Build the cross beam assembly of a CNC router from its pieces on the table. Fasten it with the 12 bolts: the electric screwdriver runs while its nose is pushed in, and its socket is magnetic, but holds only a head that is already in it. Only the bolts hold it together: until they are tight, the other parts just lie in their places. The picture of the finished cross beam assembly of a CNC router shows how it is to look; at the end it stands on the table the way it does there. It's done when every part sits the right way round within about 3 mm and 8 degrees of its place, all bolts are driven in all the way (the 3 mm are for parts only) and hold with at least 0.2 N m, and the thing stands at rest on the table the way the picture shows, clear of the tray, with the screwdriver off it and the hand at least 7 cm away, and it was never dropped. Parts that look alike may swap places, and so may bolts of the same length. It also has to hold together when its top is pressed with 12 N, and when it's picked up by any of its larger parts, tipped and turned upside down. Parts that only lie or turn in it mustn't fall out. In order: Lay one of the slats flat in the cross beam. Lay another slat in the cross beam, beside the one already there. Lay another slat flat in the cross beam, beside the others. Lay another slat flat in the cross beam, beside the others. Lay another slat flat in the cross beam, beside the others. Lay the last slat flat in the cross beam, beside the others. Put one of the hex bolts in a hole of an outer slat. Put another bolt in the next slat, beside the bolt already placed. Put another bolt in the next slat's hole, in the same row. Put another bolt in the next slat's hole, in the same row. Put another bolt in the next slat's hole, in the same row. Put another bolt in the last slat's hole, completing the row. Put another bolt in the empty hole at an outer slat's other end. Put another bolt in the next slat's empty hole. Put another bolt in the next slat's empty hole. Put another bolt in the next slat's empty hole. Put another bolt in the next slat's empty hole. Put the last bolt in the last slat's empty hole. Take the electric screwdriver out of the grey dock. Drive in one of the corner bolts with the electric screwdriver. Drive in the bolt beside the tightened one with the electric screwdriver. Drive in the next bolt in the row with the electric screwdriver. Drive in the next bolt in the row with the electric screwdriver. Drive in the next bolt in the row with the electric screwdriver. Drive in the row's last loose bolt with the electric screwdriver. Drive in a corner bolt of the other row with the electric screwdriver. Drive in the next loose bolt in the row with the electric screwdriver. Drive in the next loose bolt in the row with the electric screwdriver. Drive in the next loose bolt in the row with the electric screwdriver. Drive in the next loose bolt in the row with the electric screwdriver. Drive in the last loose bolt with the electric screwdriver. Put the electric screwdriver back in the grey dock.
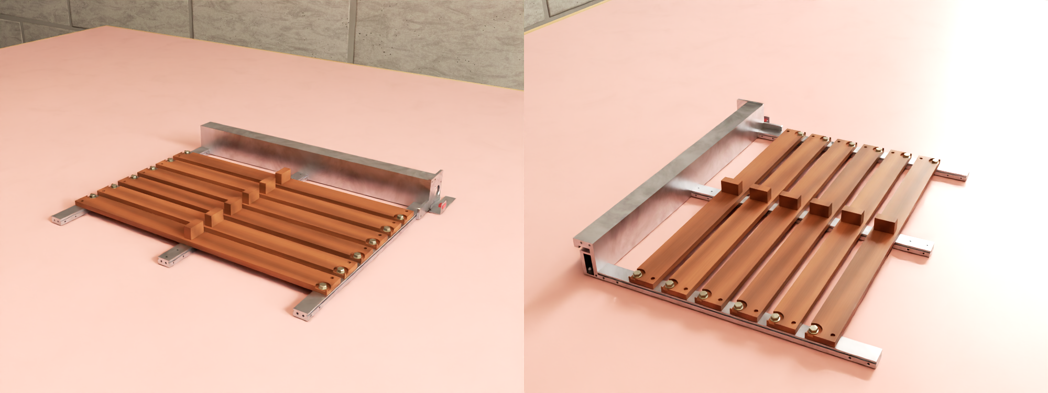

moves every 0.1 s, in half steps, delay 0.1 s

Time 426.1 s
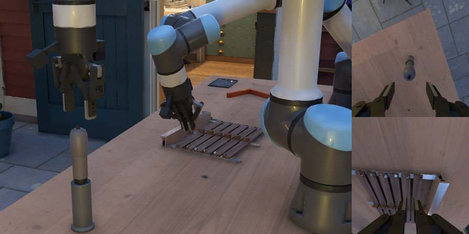C517 R512612592526592530413509549012 L456568476500600500429500570062

R521496605489500510500
R521500605487500510500
R520500608485498511508
R519500606486498513500
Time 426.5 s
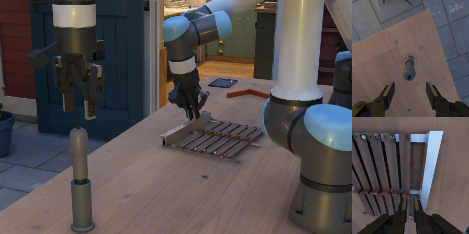C517 R517612618518596520412507548017 L456568476500600500429500570062

R516500605486500513500
R518500604486500513500
R519502606484500514500
R520502608484500514500
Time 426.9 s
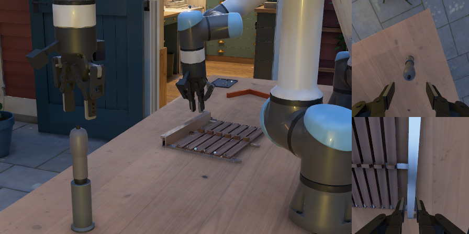C517 R521612638509599510412504547020 L456568476500600500429500570062

R522504611484502514500
R519502606484502514500
R516500605484500514500
R517500602483500515500
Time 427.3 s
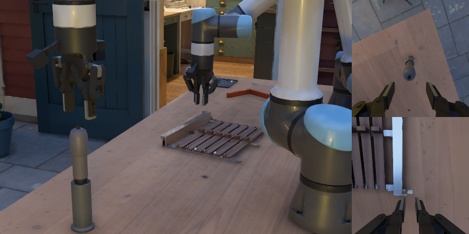C517 R525612661498600498412500547020 L456568476500600500429500570062

R518502600483502515500
R517502602483502515500
R517502607483502515500
R517502607483502515500
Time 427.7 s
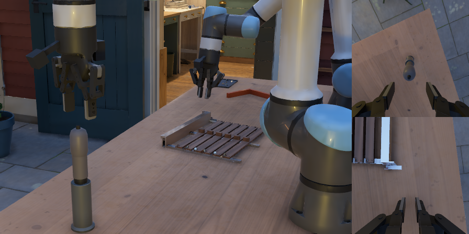C517 R529612684487598484413496548020 L456568476500600500429500570062

R518502604483504515500
R519500606483504515500
R517500607483502515500
R517502602484502514500
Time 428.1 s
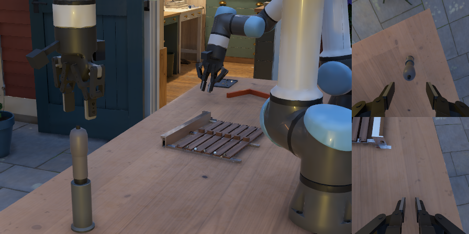C517 R533612707475593472414492551020 L456568476500600500429500570062

R519504602484504512500
R519502602484504512500
R517500607484504514500
R519500606484502514500
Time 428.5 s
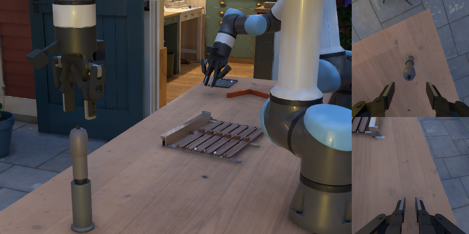C517 R536612730465585461417490554020 L456568476500600500429500570062

R523502604484502512500
R522504607485504511500
R518502604487504510500
R520500603487504510500
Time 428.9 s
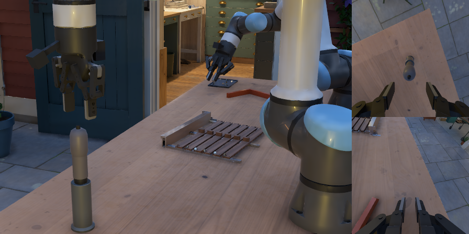C517 R541613753456577453419488557020 L456568476500600500429500570062

R523498604487504510500
R523502600488502508500
R521506596490502507500
R517510583492502506500
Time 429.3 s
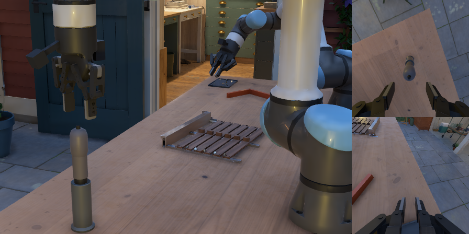C517 R546613775450569448421488560020 L456568476500600500429500570062

R513512569495502504500
R506520550497502504500
R502524532
R501522515
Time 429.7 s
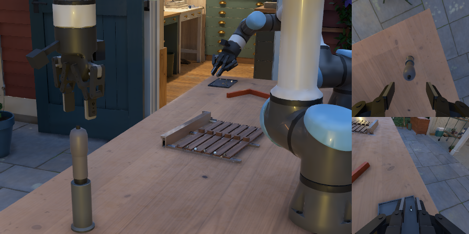C517 R548617789447565446422488562020 L456568476500600500429500570062

R500514504500500500500
R500510500
hold
hold
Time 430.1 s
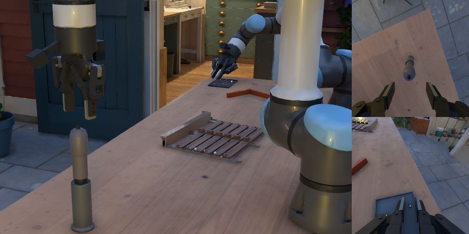C517 R548619790447565445422488562020 L456568476500600500429500570062

hold
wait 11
R500502500500500500491
R499504498
R499508498
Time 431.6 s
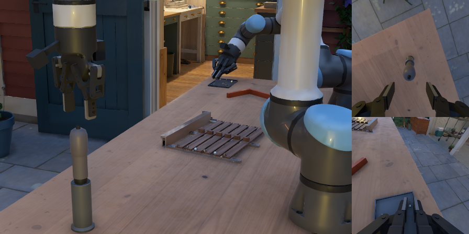C517 R548619790447565446422488562011 L456568476500600500429500570062

R497510499
R499512498
R499510498
R499508498
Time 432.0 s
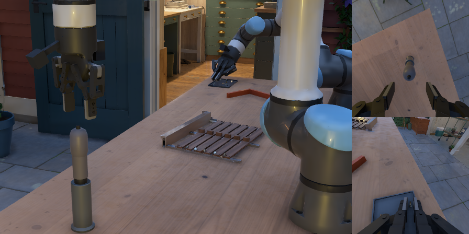C517 R548622789447565446422488562011 L456568476500600500429500570062

R497506499
R497506499
R499506498
R500506500
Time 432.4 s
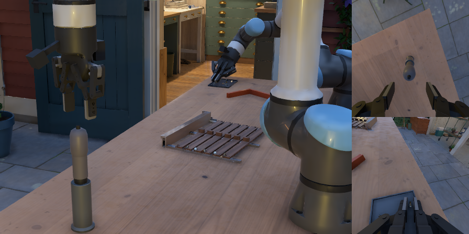C517 R547623789447565446422488562011 L456568476500600500429500570062

R500504500
R500504500
hold
R498504501
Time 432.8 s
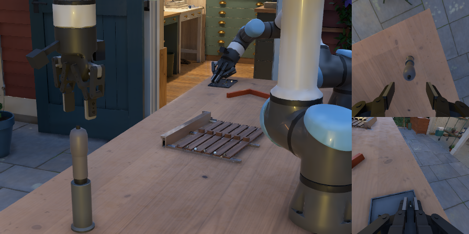C517 R547624789447565446422488562011 L456568476500600500429500570062

R498504501
R500500500
hold
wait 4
R500500500500500500494
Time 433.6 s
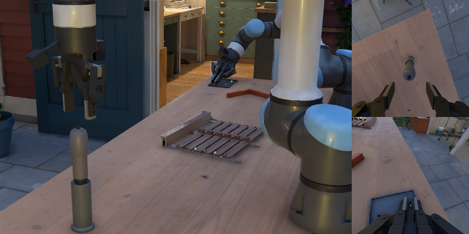C517 R547624789447565446422488562011 L456568476500600500429500570062

R500500500500500500494
hold
hold
hold
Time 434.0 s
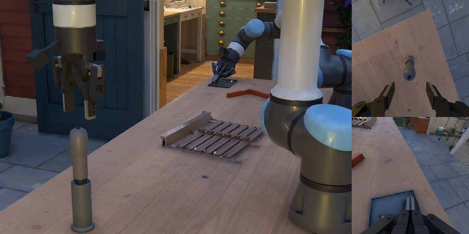C517 R547624789447565446422488562000 L456568476500600500429500570062

hold
hold
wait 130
R500496500500500500511
R500490500
